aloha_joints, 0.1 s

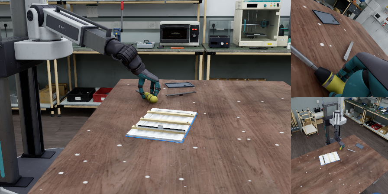R joints 34 75 125 38 -64 -81, 617 -258 784, 0 0 -100, 85 53 0, 28, tips 15 22 122, 21 65 123, 4 65 123, -13 65 120, -27 61 108. Torso joints 645. Base. Camera 723 -1701 1165, -8 96 -26, 100 8 0
[0.600, 1.303, 0.125, 0.664, -1.113, -1.409, 0.30, 0.015, 0.022, 0.122, 0.021, 0.065, 0.123, 0.004, 0.065, 0.123, -0.013, 0.065, 0.120, -0.027, 0.061, 0.108, 0.645, 0.000, 0.000, 0.000]

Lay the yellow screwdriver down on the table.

[0.603, 1.301, 0.127, 0.667, -1.121, -1.402, 0.14, 0.017, 0.049, 0.113, 0.020, 0.051, 0.120, 0.005, 0.058, 0.120, -0.013, 0.061, 0.119, -0.028, 0.060, 0.108, 0.645, 0.000, 0.000, 0.000]
